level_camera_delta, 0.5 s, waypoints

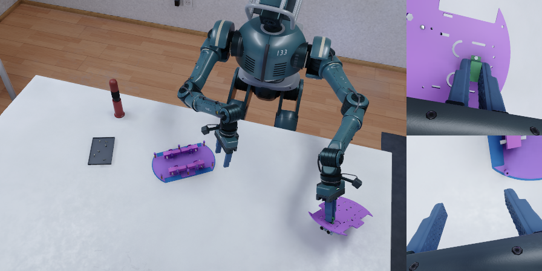R 76 1273 1036, -12 98 -16, -35 11 93, 72. L 432 1247 753, 5 81 -58, -70 -39 -59, 11. Base. Camera 1378, 0 74 67, 100 0 0

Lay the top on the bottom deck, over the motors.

R491459543475480439507 L448446559507515527489
